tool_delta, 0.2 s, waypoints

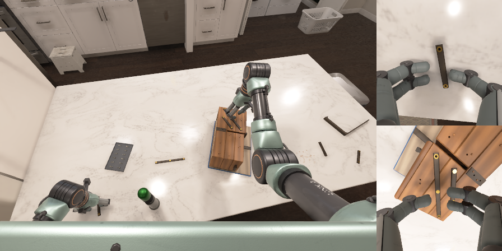R 220 606 464, -7 100 -3, -88 -8 -47, 22, tips 0 -20 130, 12 19 131, -12 19 131. L -392 774 107, -8 100 -1, 99 8 15, 28, tips 0 23 129, 12 -22 130, -12 -22 130. Base. Head 0 56. Camera 785, 0 83 56, 100 0 0

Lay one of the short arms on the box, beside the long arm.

R500500500500500500501t500500500i500500500m500500500 L500503501496499494490t500492497i500505498m500505498 E500500
